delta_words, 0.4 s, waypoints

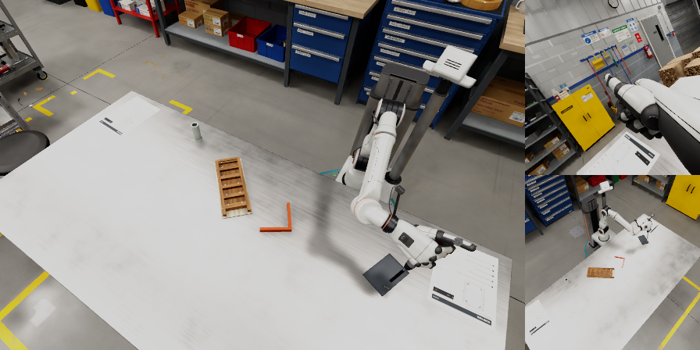R 605 858 394, 95 30 -2, 6 -27 -96, 0, tips 92 136 114, 31 54 86, 7 51 76, -17 52 68, -40 54 86. Base. Camera 1847, 0 78 63, 100 0 0

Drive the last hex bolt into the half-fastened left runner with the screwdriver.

R left 35 up 18 near 29 tipaway 4 cw 6 tipright 12t500500500i500503498m500503502r500500499l500502498 B500500500
